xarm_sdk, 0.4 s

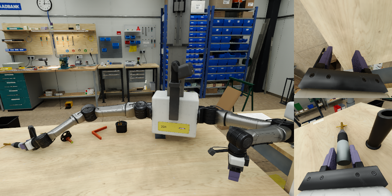R 353 -951 44, -4 -95 -32, -100 4 0, 37. L 450 290 138, 0 0 -100, -99 17 0, 56. Base. Camera 1128 60 689, -92 -21 -32, -22 97 -1
right.set_servo_cartesian([353.0, -951.3, 43.9, 179.8, -71.2, -92.3])
right.set_gripper_position(336)
left.set_servo_cartesian([450.2, 290.3, 137.8, -180.0, 0.1, -99.9])
left.set_gripper_position(504)
base.move(0.0, 0.0, 0.0)

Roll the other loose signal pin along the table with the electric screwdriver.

right.set_servo_cartesian([348.6, -941.8, 66.6, 179.8, -71.6, -92.3])
right.set_gripper_position(0)
left.set_servo_cartesian([450.1, 289.7, 138.0, -180.0, 0.1, -99.9])
